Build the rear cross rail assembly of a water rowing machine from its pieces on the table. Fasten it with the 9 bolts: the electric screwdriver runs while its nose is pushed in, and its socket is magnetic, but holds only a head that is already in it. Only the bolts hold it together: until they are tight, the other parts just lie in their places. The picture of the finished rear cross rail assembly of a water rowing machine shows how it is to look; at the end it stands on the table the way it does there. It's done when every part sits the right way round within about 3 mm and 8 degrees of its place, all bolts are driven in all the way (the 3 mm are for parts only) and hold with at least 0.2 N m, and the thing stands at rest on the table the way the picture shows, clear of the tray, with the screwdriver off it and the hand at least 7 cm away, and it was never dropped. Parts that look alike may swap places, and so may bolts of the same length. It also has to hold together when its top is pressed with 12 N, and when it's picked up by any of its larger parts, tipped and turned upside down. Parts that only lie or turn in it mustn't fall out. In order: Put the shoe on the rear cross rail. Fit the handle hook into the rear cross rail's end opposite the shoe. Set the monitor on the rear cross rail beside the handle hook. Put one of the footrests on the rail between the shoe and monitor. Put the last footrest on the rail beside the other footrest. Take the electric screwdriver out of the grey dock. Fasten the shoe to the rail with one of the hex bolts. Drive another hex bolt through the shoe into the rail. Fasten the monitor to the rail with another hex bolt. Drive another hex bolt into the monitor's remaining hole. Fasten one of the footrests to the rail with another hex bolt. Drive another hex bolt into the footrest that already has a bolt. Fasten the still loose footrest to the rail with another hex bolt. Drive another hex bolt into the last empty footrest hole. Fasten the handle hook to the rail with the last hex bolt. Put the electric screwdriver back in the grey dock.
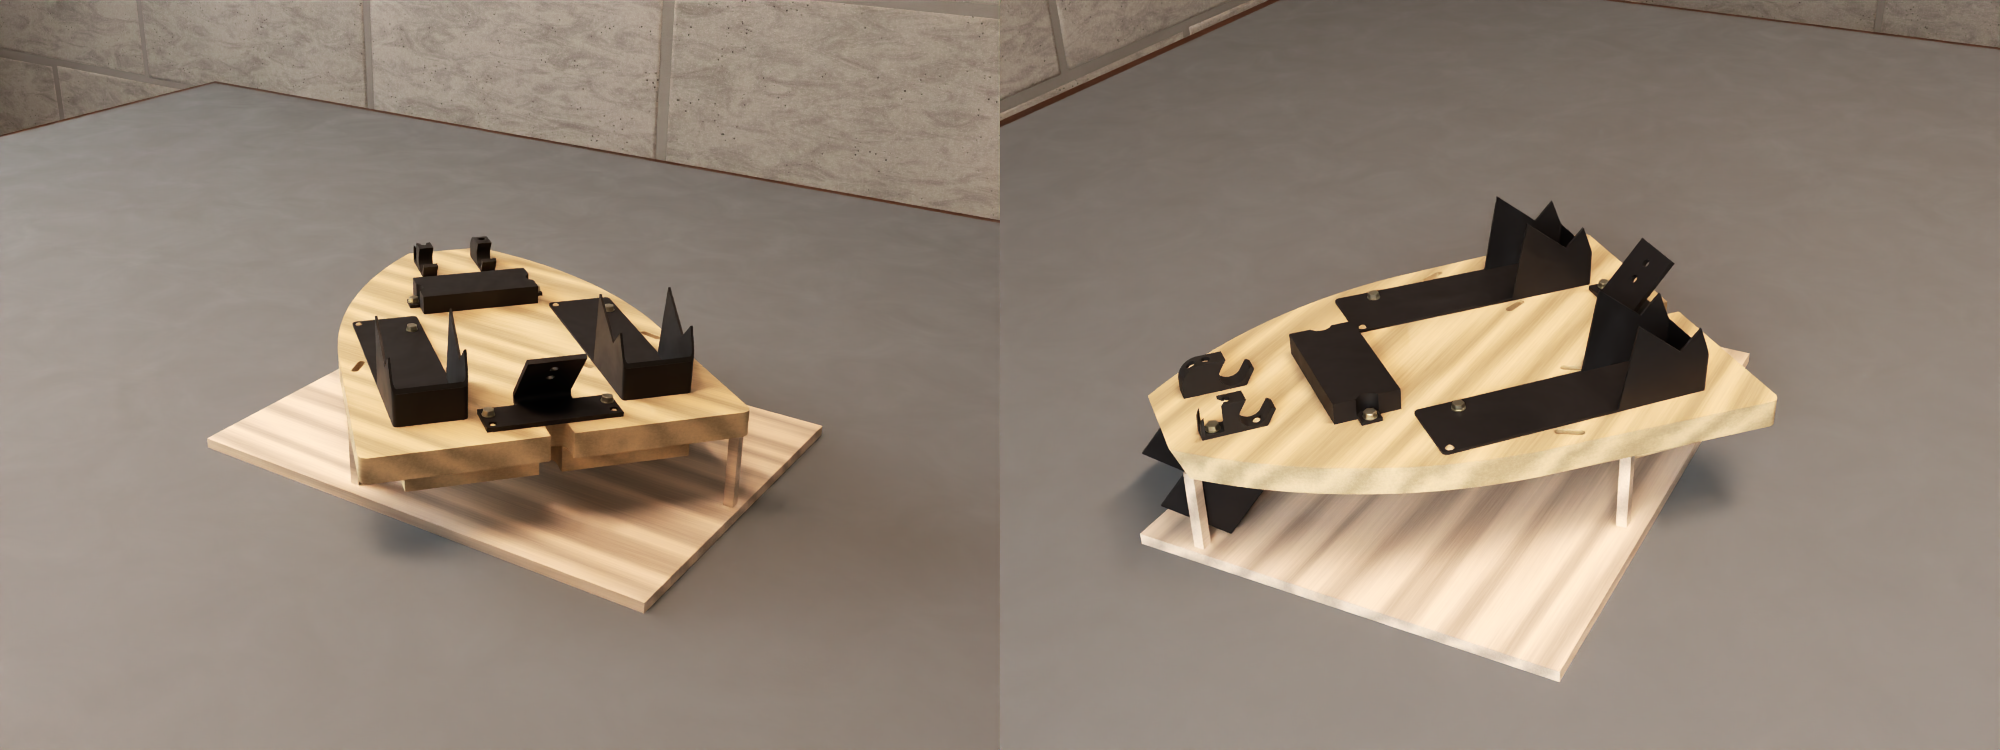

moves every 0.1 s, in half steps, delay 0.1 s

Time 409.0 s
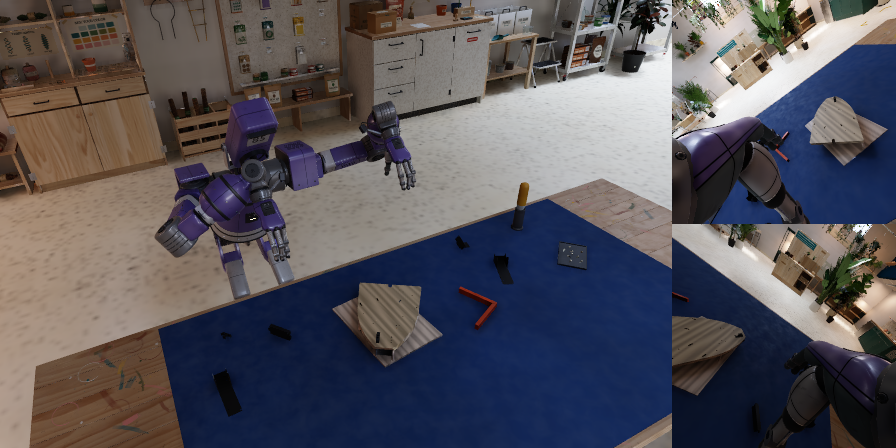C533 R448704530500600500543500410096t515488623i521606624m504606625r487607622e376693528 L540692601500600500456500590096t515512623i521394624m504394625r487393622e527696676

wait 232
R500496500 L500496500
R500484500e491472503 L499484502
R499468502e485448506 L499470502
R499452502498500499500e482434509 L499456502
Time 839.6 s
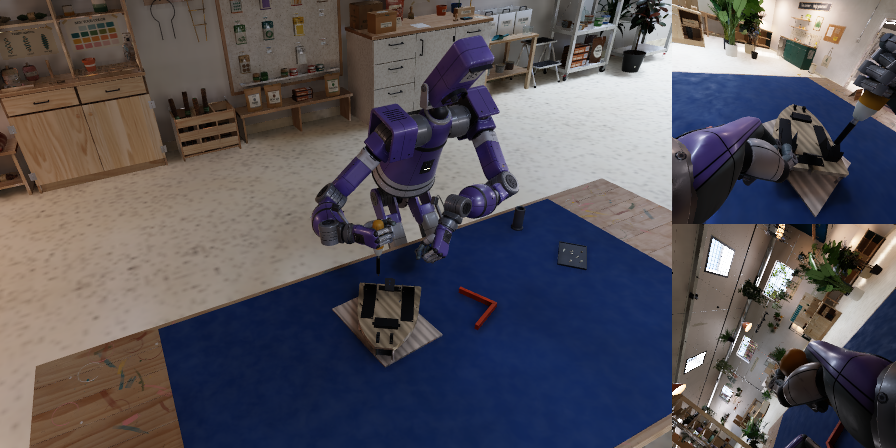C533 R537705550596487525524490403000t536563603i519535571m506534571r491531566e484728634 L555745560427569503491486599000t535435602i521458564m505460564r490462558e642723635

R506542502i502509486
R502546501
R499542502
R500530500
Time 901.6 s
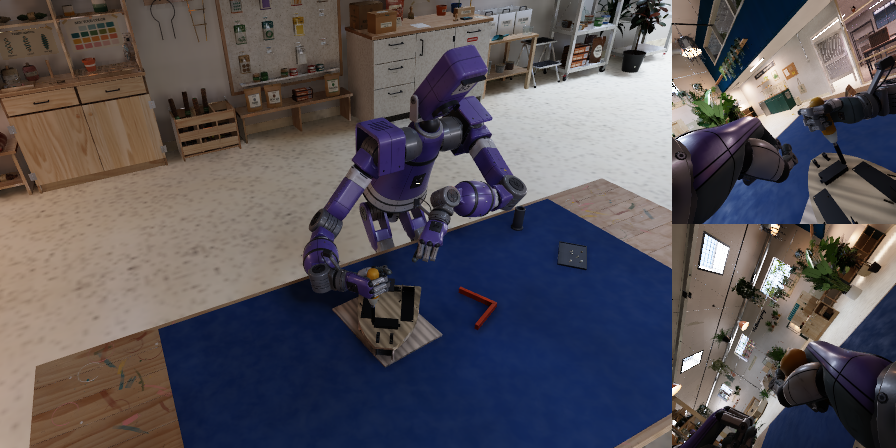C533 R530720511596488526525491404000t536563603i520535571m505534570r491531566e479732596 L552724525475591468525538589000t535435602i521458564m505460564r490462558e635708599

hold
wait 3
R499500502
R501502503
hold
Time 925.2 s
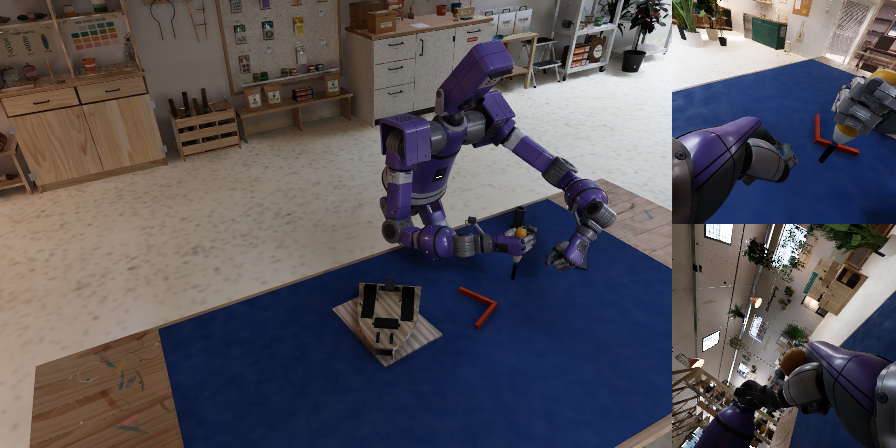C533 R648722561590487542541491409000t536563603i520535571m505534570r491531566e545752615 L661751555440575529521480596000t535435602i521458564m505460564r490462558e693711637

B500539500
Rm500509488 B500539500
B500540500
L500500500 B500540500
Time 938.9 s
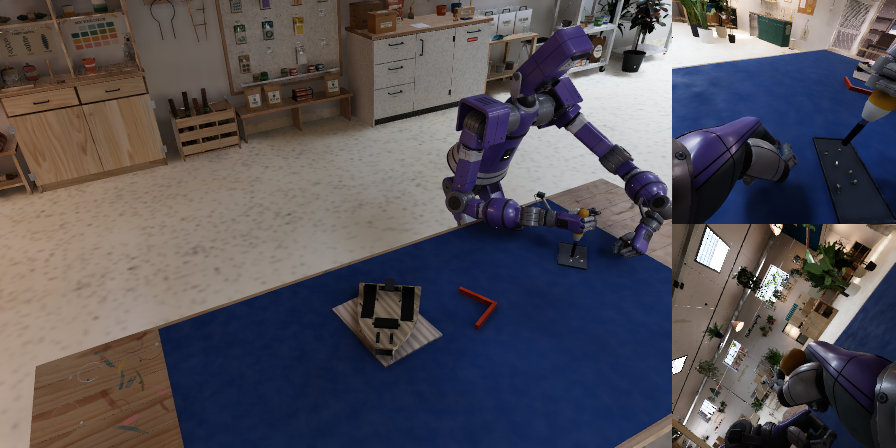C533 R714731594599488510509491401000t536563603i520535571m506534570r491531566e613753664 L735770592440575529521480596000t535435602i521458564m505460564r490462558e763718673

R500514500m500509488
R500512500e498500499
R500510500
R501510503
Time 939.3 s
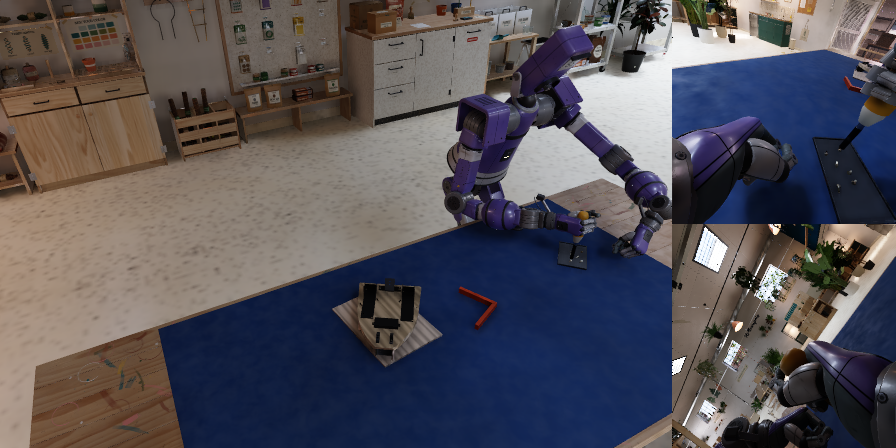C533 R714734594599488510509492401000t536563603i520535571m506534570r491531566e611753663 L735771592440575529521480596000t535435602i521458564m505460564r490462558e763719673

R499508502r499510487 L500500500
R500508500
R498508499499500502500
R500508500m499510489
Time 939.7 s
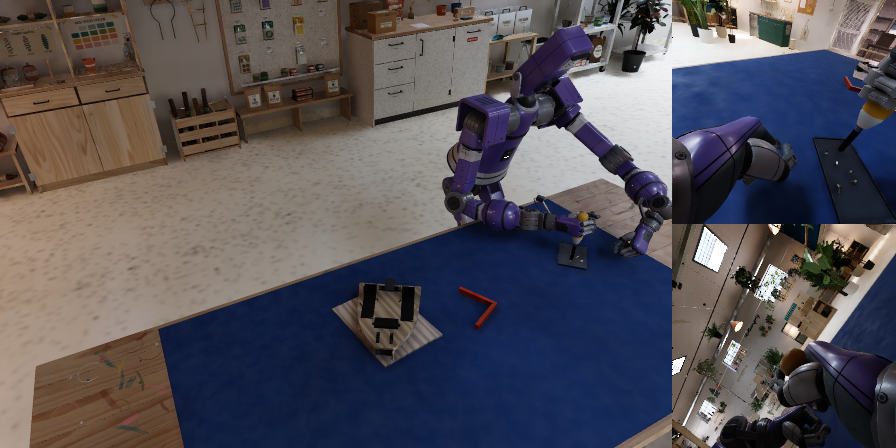C533 R714735594599488510509492401000t536563603i520535571m506534570r491531566e612753664 L735771592440575529521480596000t535435602i521458564m505460564r490462558e763719673

R500506500
R500506500
R500498500
hold
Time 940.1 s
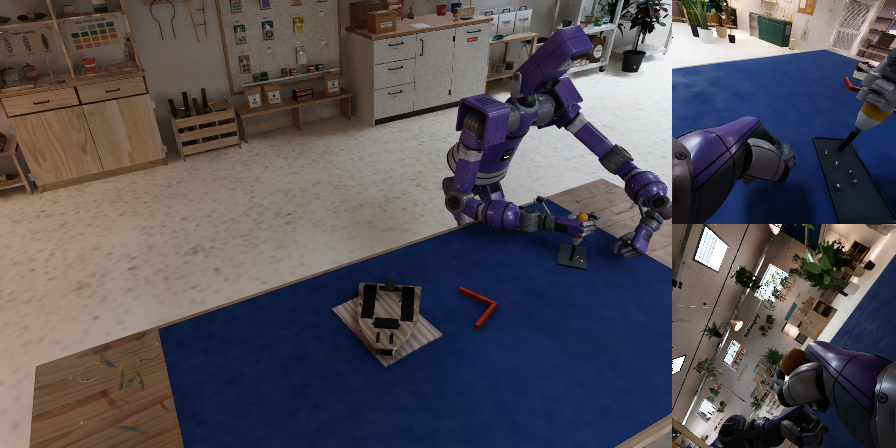C533 R714736594599488510509492401000t536563603i520535571m505534570r491531566e612753664 L735770592440575529521480596000t535435602i521458564m505460564r490462558e763719673

hold
hold
Rm500509488
Rr499510487
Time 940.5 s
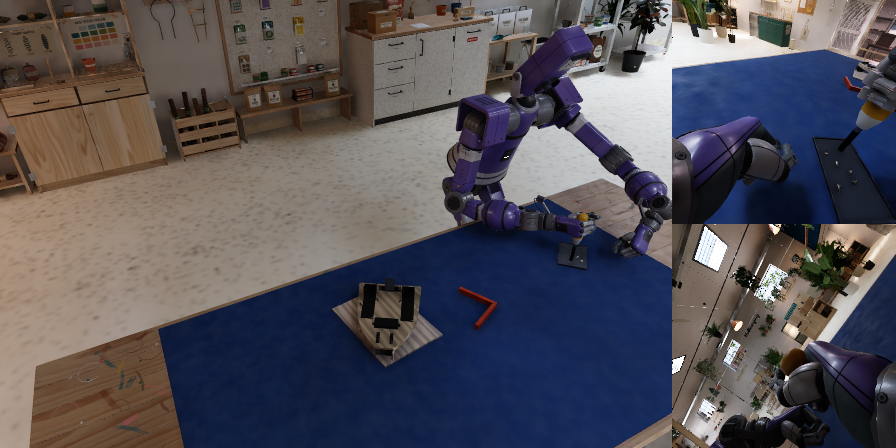C533 R715735594599488510509492401000t536563603i520535571m505534570r491531566e611753664 L735771592440575529521480596000t535435602i521458564m505460564r490462558e763719673

hold
R498502499
R497504497m501510489
R497504497
R497504497
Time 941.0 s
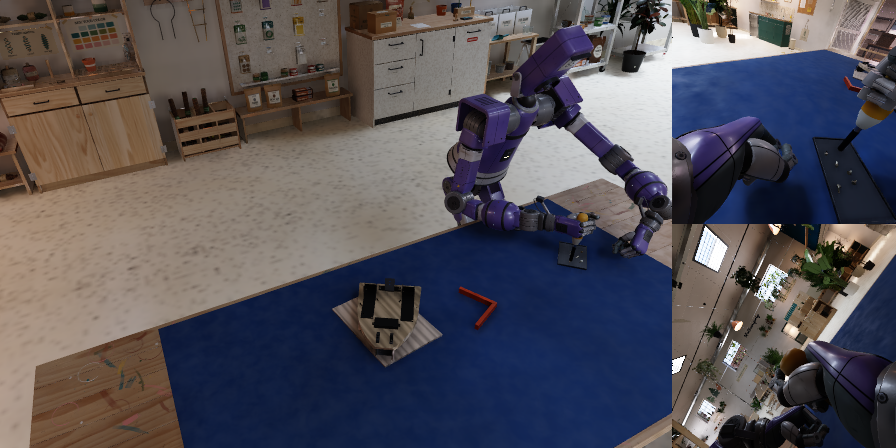C533 R714736594599488510509492401000t536563603i520535571m506534570r491531566e612753664 L735771592440575529521480596000t535435602i521458564m505460564r490462558e763719673

hold
R498504499
hold
hold
R502502501m500509488
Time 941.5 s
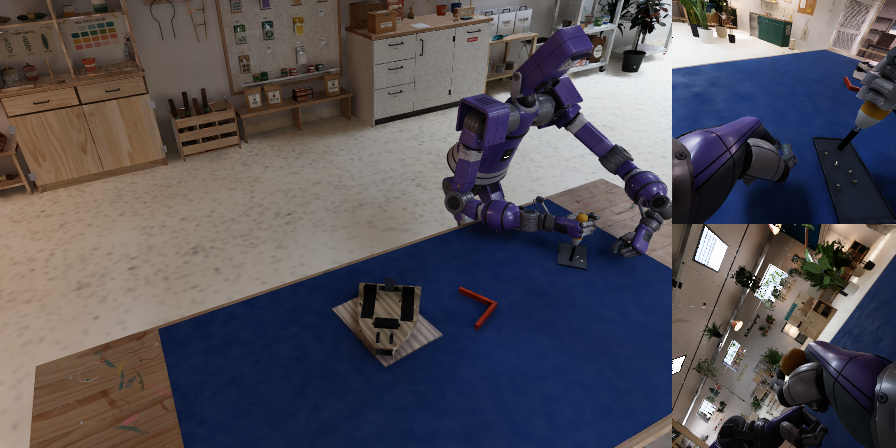C533 R714736593599488510509492401000t536563603i520535571m506534570r491531566e612753664 L735771592440575529521480596000t535435602i521458564m505460564r490462558e763719673

R502500501
R501500503
hold
hold
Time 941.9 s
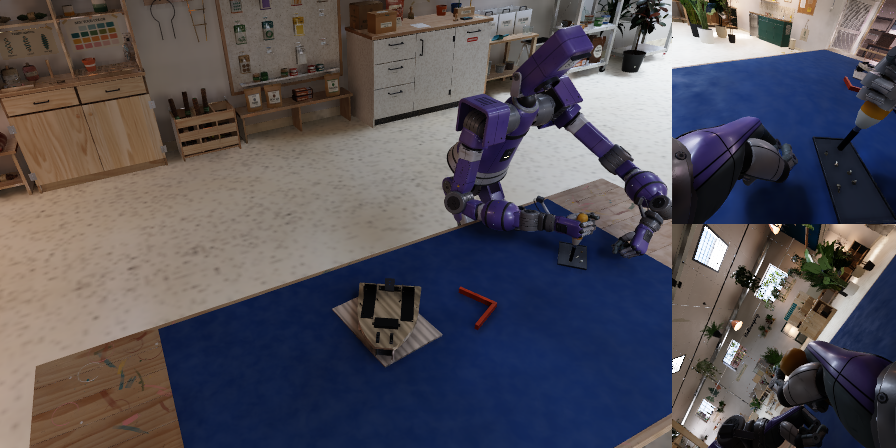C533 R714736594599489510509492401000t536563603i520535571m506534570r491531566e611753664 L735771592440575529521480596000t535435602i521458564m505460564r490462558e763719673

R500498500
hold
hold
Rm499509489e522506522
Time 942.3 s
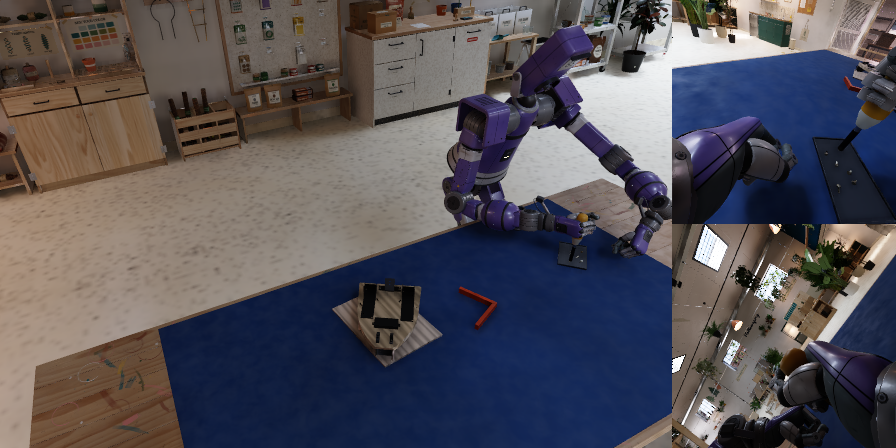C533 R714736594599489510509492401000t536563603i520535571m506534570r491531566e611753664 L735771592440575529521480596000t535435602i521458564m505460564r490462558e763719673

R500500500500498500500
R501502503500494500500
R499502502499490502500
R501504504499484502500
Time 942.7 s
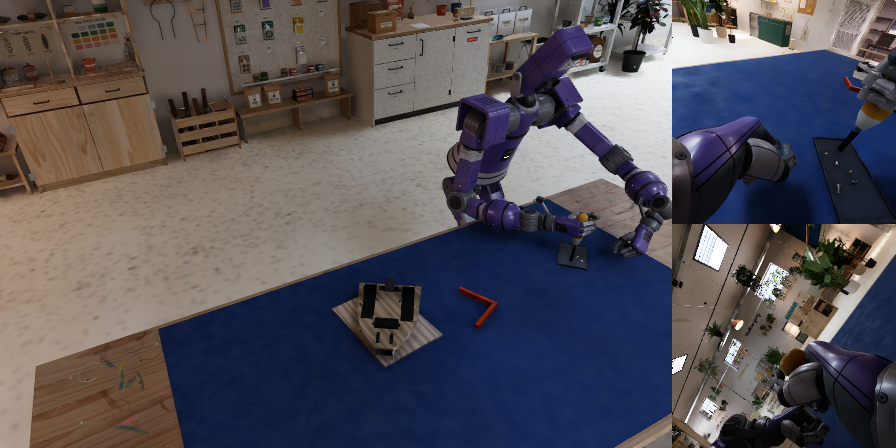C533 R714736594599488512511492401000t536563603i520535571m505534570r491531566e615754666 L735771592440575529521480596000t535435602i521458564m505460564r490462558e763718673

R502504507500476500500
R501502509500470500500
R501502509500464500500m500510489
R499500508500462500500i501509486
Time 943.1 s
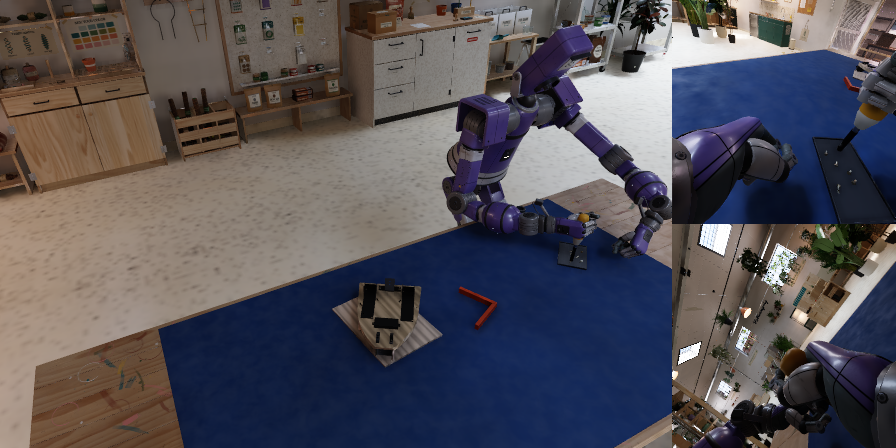C533 R715736596596488527526492404000t536563603i520535571m505534570r491531566e614753662 L735771592440575529521480596000t535435602i521458564m505460564r490462558e763719673

R499500508500462500500
R497500510500462500500
R498500508501462498500i502509486m501509488
R498500506501460498500
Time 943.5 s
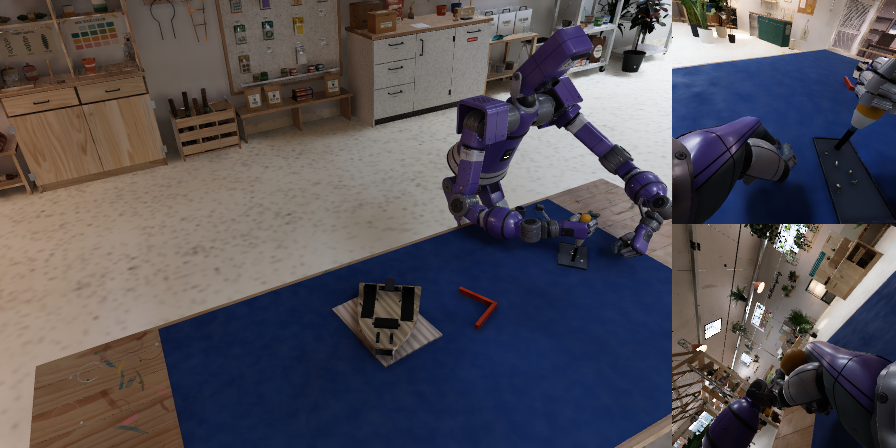C533 R714736599585489551550492414000t536563603i519535571m505534570r491531566e614751652 L735771592440575529521480596000t535435602i521458564m505460564r490462558e763719673

R501500504500460500500
R501498503500462500500
R502498501500462500500
R501500498500462500500
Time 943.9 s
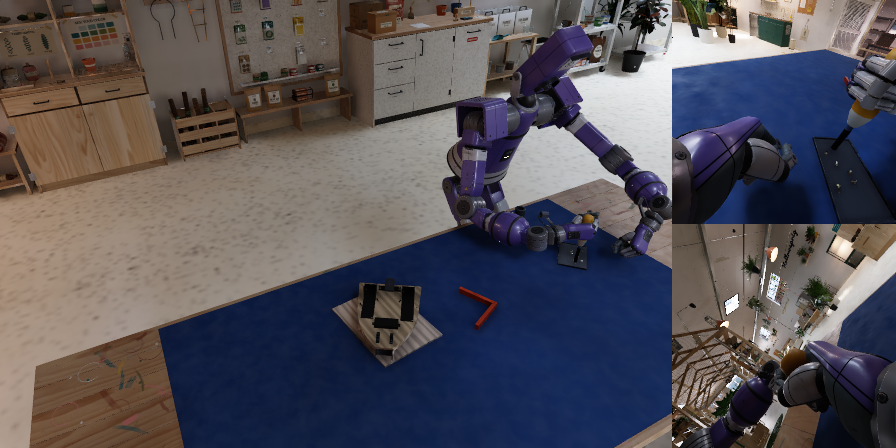C533 R713736601568488572572493431000t536563603i520535571m506534570r491531566e618747641 L735771592440575529521480596000t535435602i521458564m505460564r490462558e763719673

R501500498500462500500
R501500498500462500500
R499500497498464499500
R499500496498470499500m500510489
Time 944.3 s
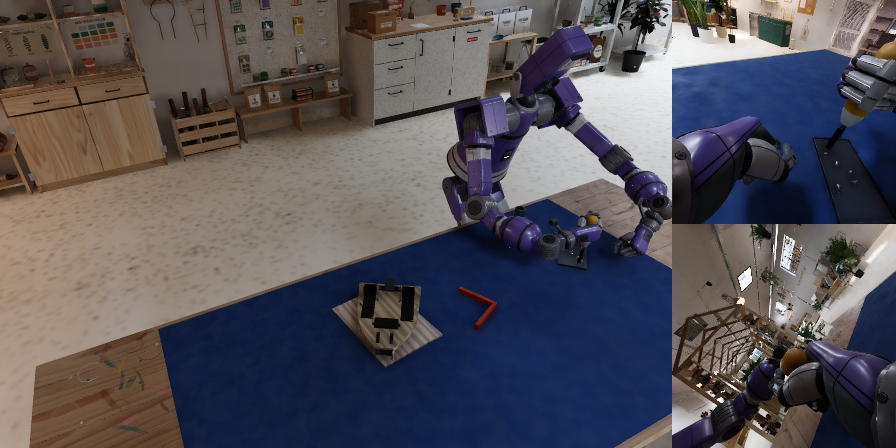C533 R712736601546487588588493453000t536563603i520535571m506534570r491531565e626741630 L735771592440575529521480596000t535435602i521458564m505460564r490462558e763718673

R502500494498478499500
R502500492500486500500
R505500491500492500500
R505500491
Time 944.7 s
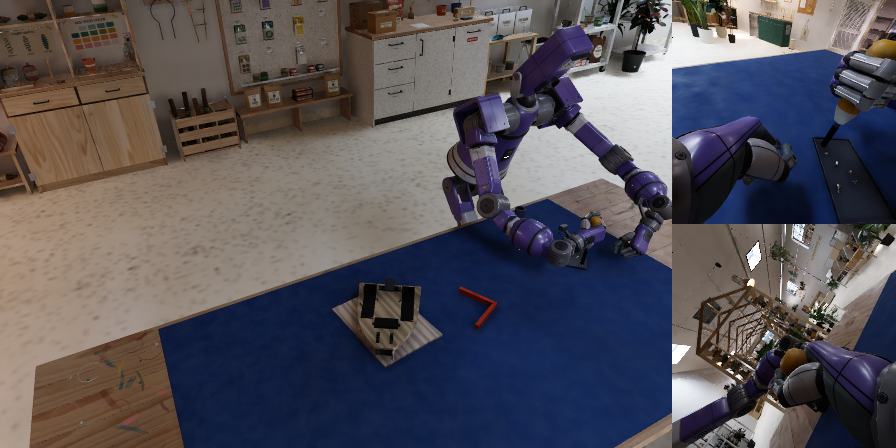C533 R712736600531487594594493468000t536563603i520535571m506534570r491531566e633735623 L735771592440575529521480596000t535435602i521458564m505460564r490462558e763719673

R506500489
R501500490m499509489
R501500492
hold
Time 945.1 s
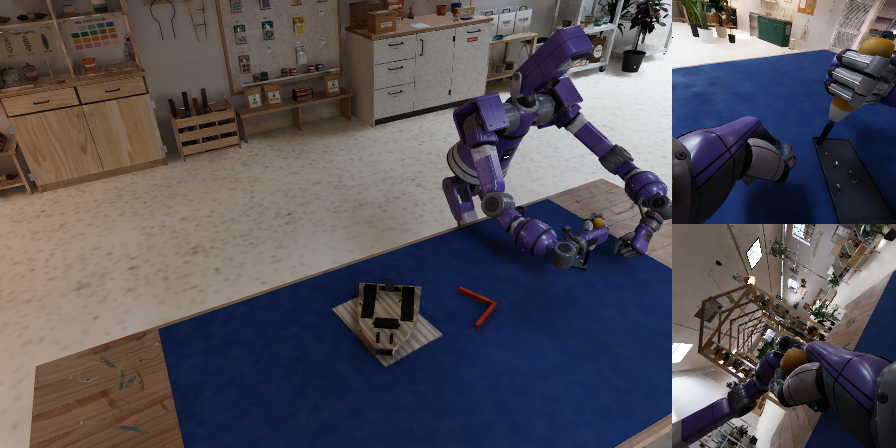C533 R713736598529487595595493470000t536563603i520535571m506534570r491531566e636733621 L735771592440575529521480596000t535435602i521458564m505460564r490462558e763719673

hold
R500500500498500499500
hold
hold
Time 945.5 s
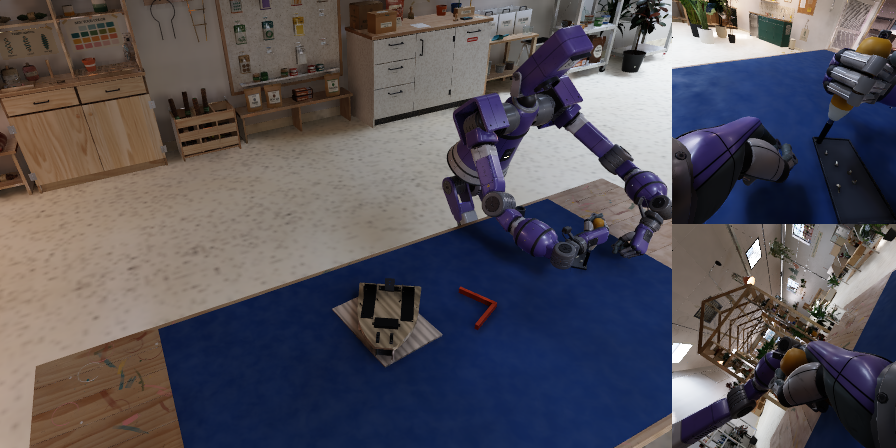C533 R713735598530487595595493469000t536563603i520535571m505534570r491531566e636733620 L735771592440575529521480596000t535435602i521458564m505460564r490462558e763719673

hold
R498496499
R497490501m500510489
R502492513491492503500
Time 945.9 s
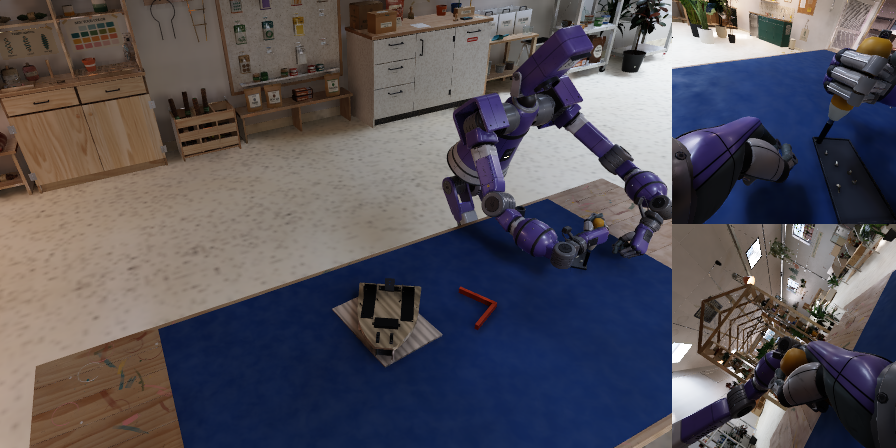C533 R712735598530487595595493469000t536563603i520535571m505534570r491531566e636733621 L735771592440575529521480596000t535435602i521458564m505460564r490462558e763719673

R506498532480484510500
R510510547472478516500
R509520556466472520500
R507524555463470522500m501509489
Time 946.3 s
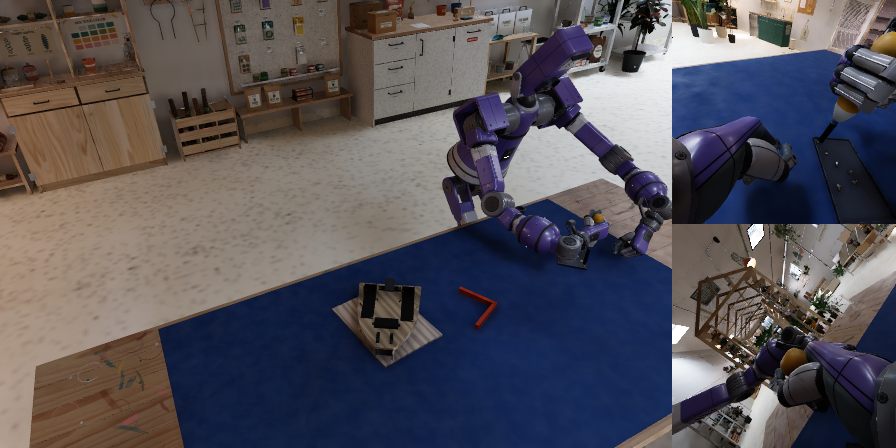C533 R713736604521500598598496479000t536563603i520535571m505534570r491531566e635732620 L735771592440575529521480596000t535435602i521458564m505460564r490462558e763719673

R503528554462470521500
R499532554462470521500
R495536553462468521500
R490536549462468521500
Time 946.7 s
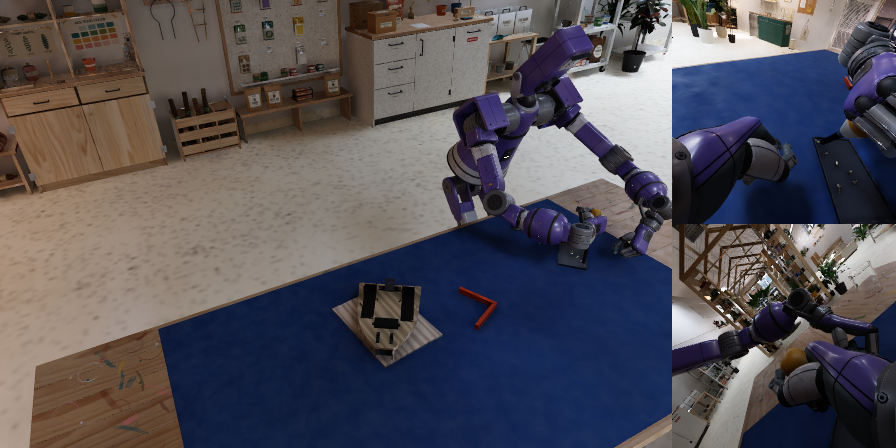C533 R713743616497526596600508500000t536563603i520535571m506534570r491531566e636730618 L735771592440575529521480596000t535435602i521458564m505460564r490462558e763719673

R485536546462470521500m500509488
R482540541462470521500
R482544536462470521500
R479544533462470521500
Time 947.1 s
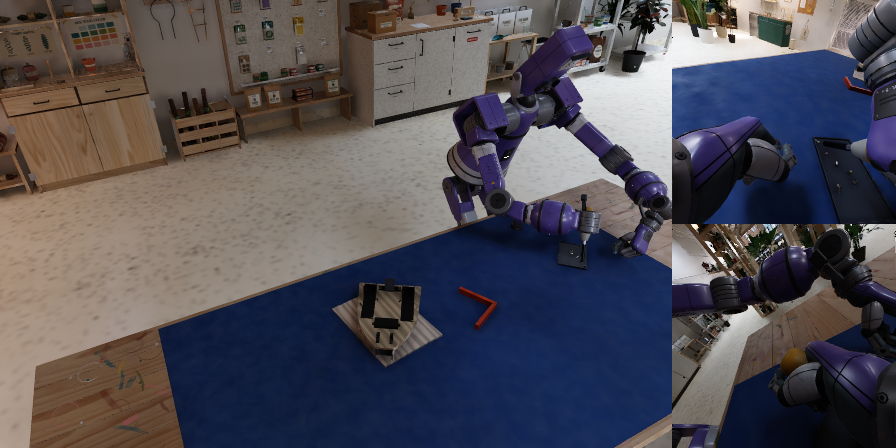C533 R709752625471548583595526518000t536563603i520535571m506534570r491531566e637729617 L735771592440575529521480596000t535435602i521458564m505460564r490462558e763719673

R475542530462470521500
R475540524467474519500
R478536516472478514500
R485530506482486509500
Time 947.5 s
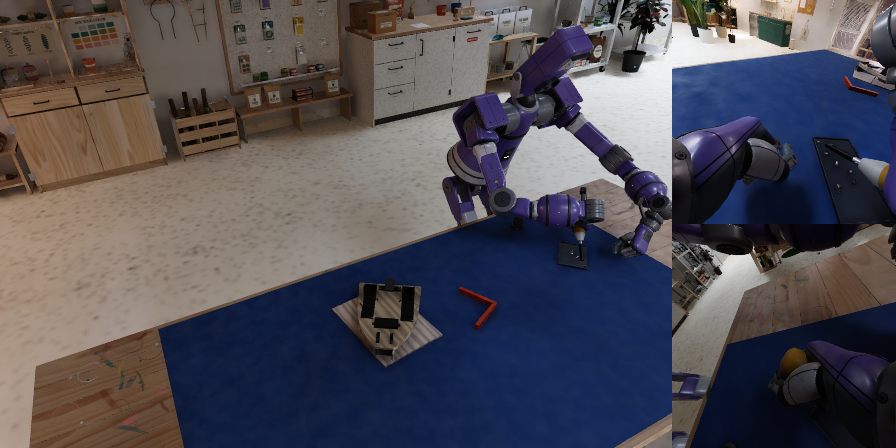C533 R703762630448560561585545528000t536563603i520535571m506534570r491531566e638728616 L735771592440575529521480596000t535435602i521458564m505460564r490462558e763718673

R495524496
R499518496
R501512496
R501506498
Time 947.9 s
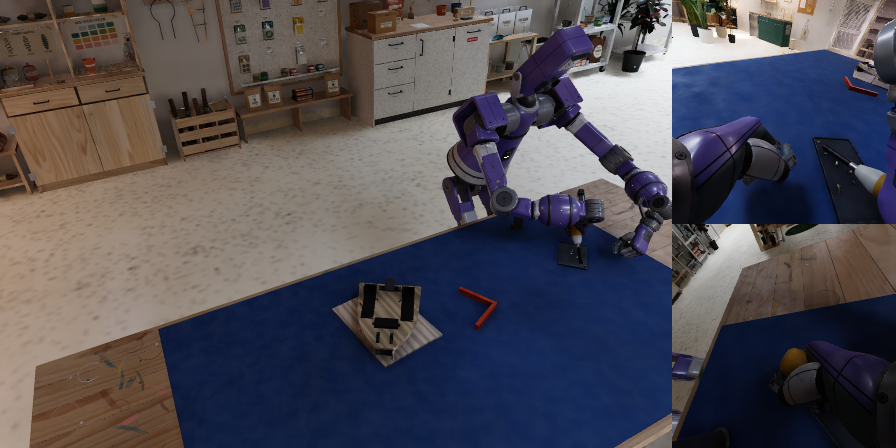C533 R701768630442562553581551529000t536563603i520535571m506534570r491530564e639728616 L735771592440575529521480596000t535435602i521458564m505460564r490462558e763719673

Rm499510489r498511489
R500502500501500498500
Rr499511490
hold
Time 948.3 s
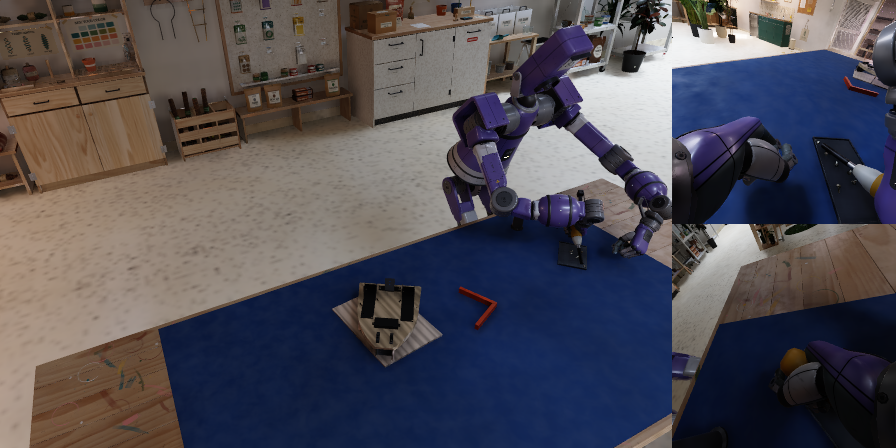C533 R701769630442563552581551529000t536563603i520535571m505534570r491530564e639728617 L735771592440575529521480596000t535435602i521458564m505460564r490462558e763719673

hold
Rm500509488
hold
hold
Rr499511490
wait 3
Rm501509488
hold
Rr498511490
hold
hold
Rm500509488r499511490
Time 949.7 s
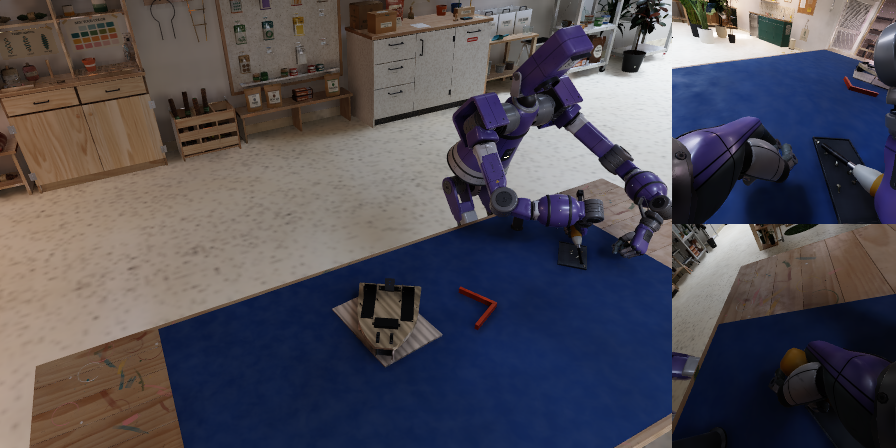C533 R701769630442563552581551528000t536563603i520535571m506534570r491530565e639728617 L735771592440575529521480596000t535435602i521458564m505460564r490462558e763719673

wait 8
Rm499509488r499511489
hold
hold
Rr499510488
hold
hold
hold
R503500499m500509488
R506500496
R506498494503498499500
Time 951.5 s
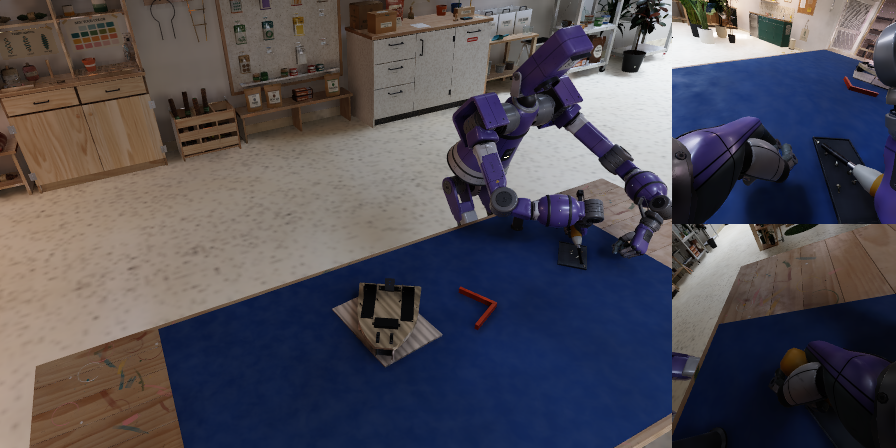C533 R701769630442563552581551529000t536563603i520535571m505534570r491531566e639728617 L735771592440575529521480596000t535435602i521458564m505460564r490462558e763719673

R503500490r500510488
R501500492
R500500494
R502500494
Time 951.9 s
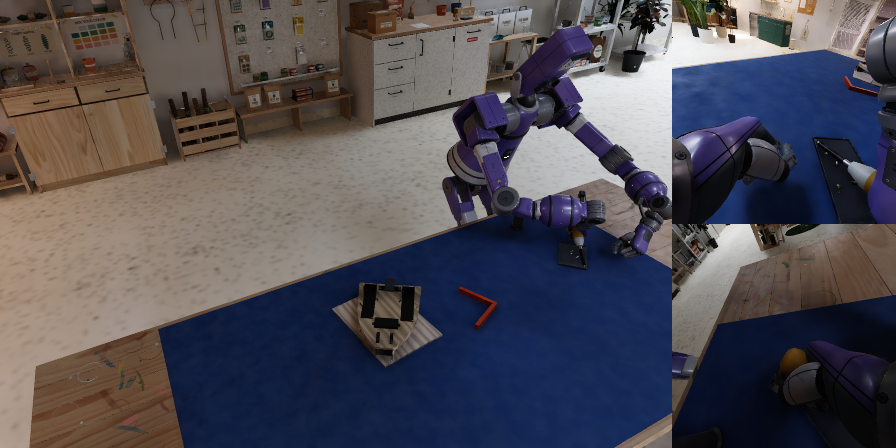C533 R702769628442563551581551529000t536563603i520535571m505534570r491531566e640727616 L735771592440575529521480596000t535435602i521458564m505460564r490462558e763719673

R502500494
R502500494m501509488
R502500494
R504500495501502496500
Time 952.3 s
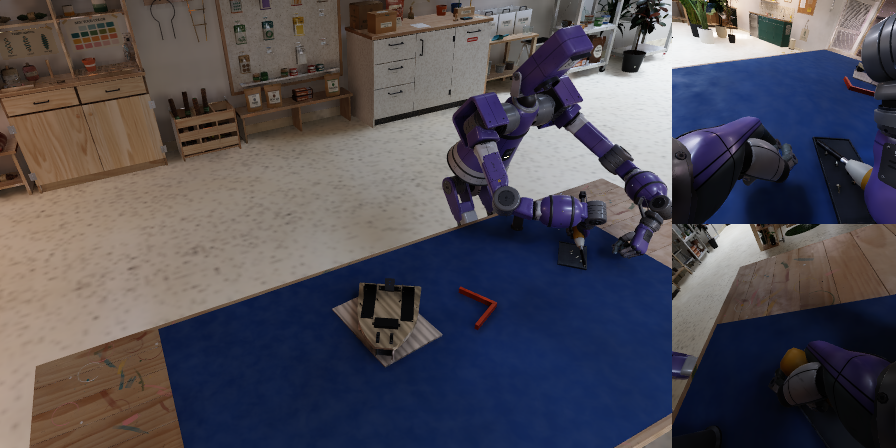C533 R702769627442563551581551529000t536563603i520535571m506534570r491531566e641727616 L735771592440575529521480596000t535435602i521458564m505460564r490462558e763719673

R505502497501504492500m500509488r499510488
R507504498501506484500i501508486
R509508499500512473500e463514505
R513508500499516466500
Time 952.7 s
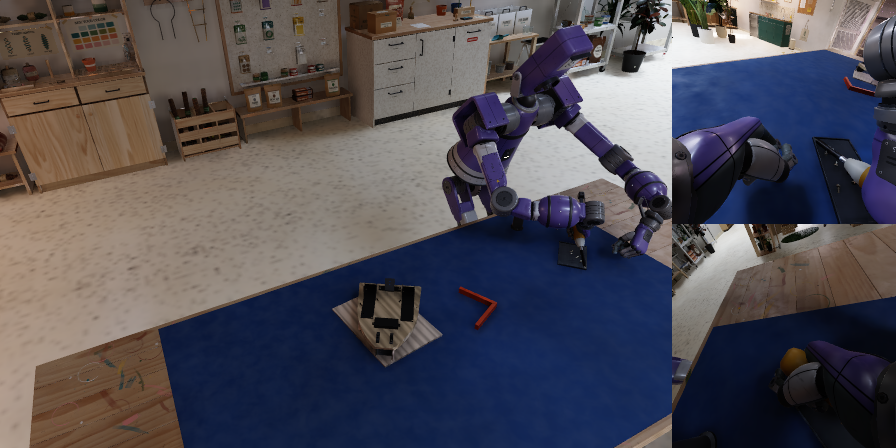C533 R703769627448567553585546526000t536563603i520535571m506534570r491531566e638728616 L735770592440575529521480596000t535435602i521458564m505460564r490462558e763719673

R515506499499516464500
R515506499499516464500m499509488
R516506497500516462500
R517504499498516461500r498510488
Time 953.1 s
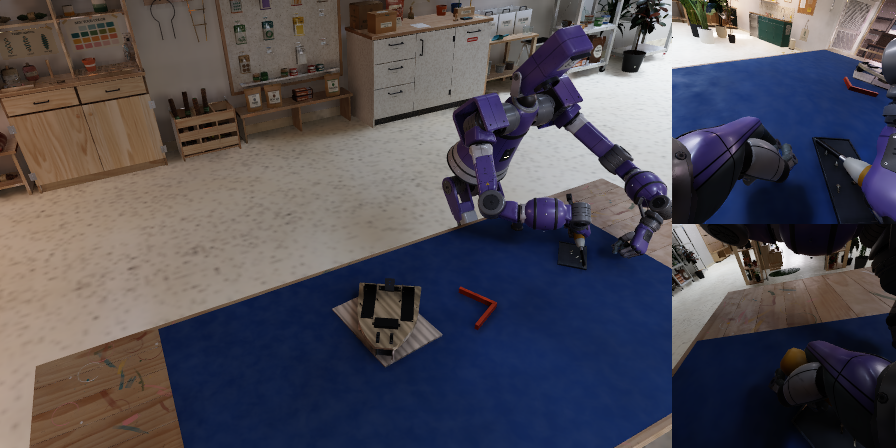C533 R707771627472578557596525513000t536563603i520535571m506534570r491531566e628733619 L735771592440575529521480596000t535435602i521458564m505460564r490462558e763718673

R518502497497516463500
R518500497498516461500i501508485
R516500497500516462500
R516500497500516462500
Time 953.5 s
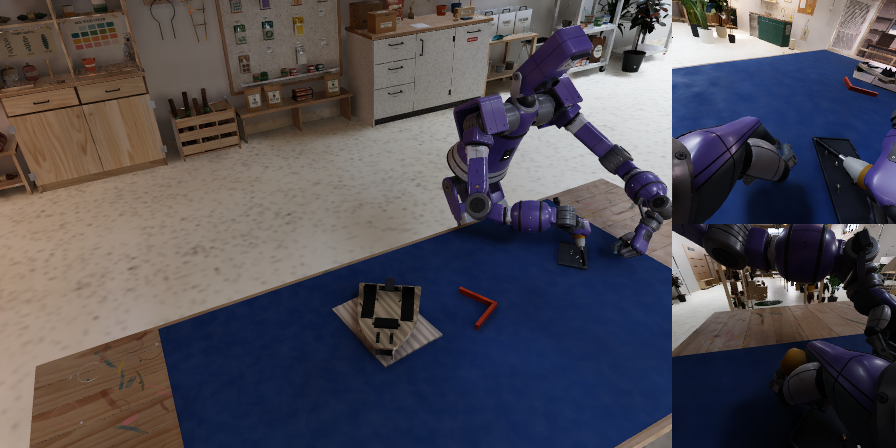C533 R711772627501583556600499500000t536563603i519535571m505534570r491530565e619738626 L735771592440575529521480596000t535435602i521458564m505460564r490462558e763718673

R518500495499516464500
R518500495499516464500
R516498495497516463500r499511488
R514496496498516461500
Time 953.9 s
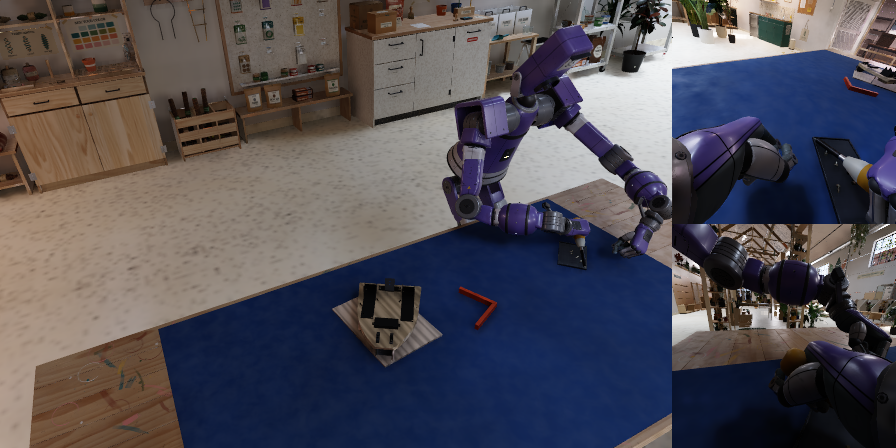C533 R716772626529580552596474487000t536563603i519535571m505534570r491530565e613743635 L735770592440575529521480596000t535435602i521458564m505460564r490462558e763718673

R516494497500516462500m500510489
R516494497500516462500
R515492494500516462500i502509486r500511488
R509496497500510475500
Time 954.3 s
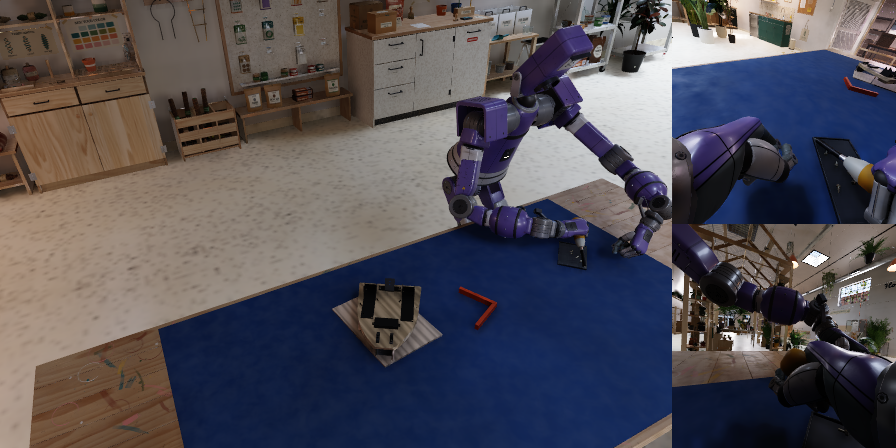C533 R720770625555570545583450476000t536563603i519535571m505534570r491530565e611748646 L735770592440575529521480596000t535435602i521458564m505460564r490462558e763718673

R502502501501500496500
R494504504505488516500
R490506505507482530500
R488506504505480535500
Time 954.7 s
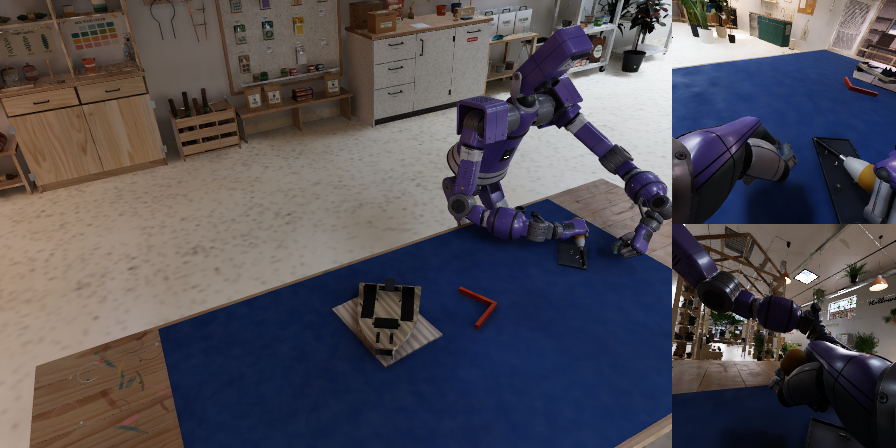C533 R721770625561567543579445474000t536563603i520535571m505534570r491531565e611749649 L735771592440575529521480596000t535435602i521458564m505460564r490462558e763718673

R485506506505478535500m501510489
R485506506507478536500
R486504504507478536500
R487504502507480536500
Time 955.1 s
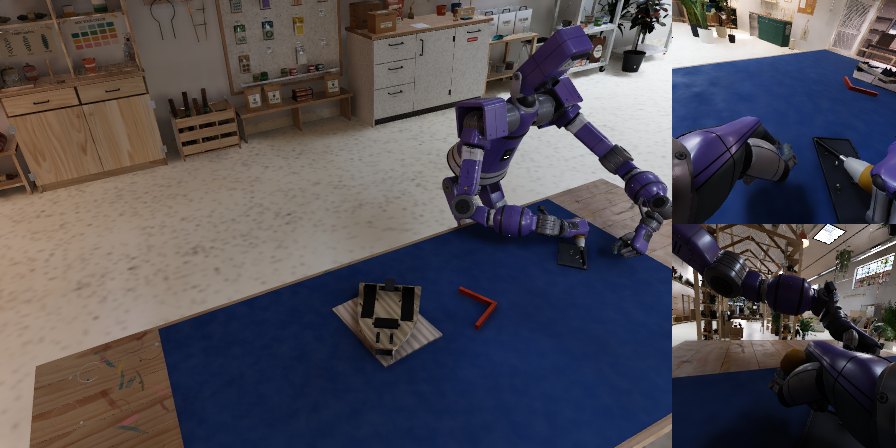C533 R717772626536578551593467485000t536563603i520535571m506534570r491531565e612744637 L735771592440575529521480596000t535435602i521458564m505460564r490462558e763718673

R484502503505480535500
R484500503505478537500m500510489r499511488
R485496501507478536500
R485496499507480536500
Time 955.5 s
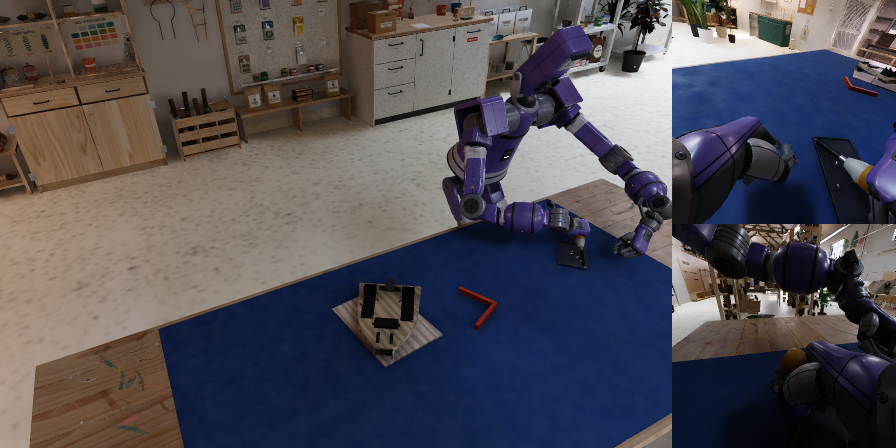C533 R712773627507583555600493497000t536563603i520535571m506534570r491531565e617739628 L735771592440575529521480596000t535435602i521458564m505460564r490462558e763718673

R485496499505480535500r498510488
R485496499505478535500
R486494498505478535500m499510489
R486492498505478535500
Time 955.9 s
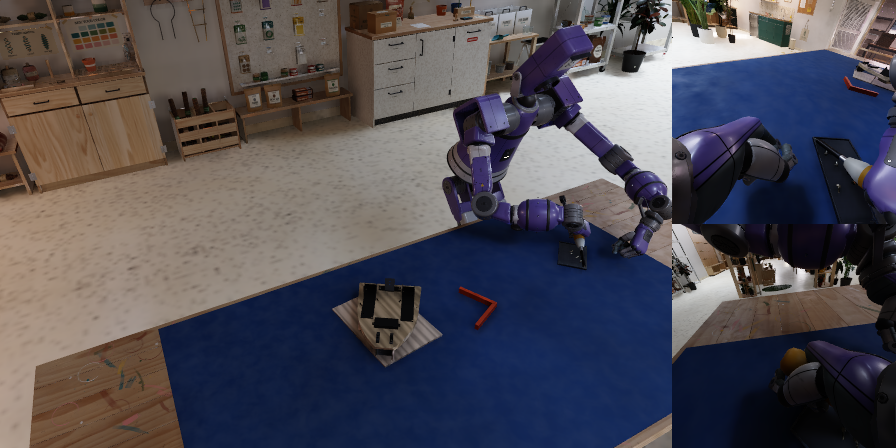C533 R707772627475578557597522512000t536563603i520535571m506534570r491530565e628732619 L735771592440575529521480596000t535435602i521458564m505460564r490462558e763718673

R488492498505478535500
R489492496506480533500
R490492497505482529500
R492490498504486520500
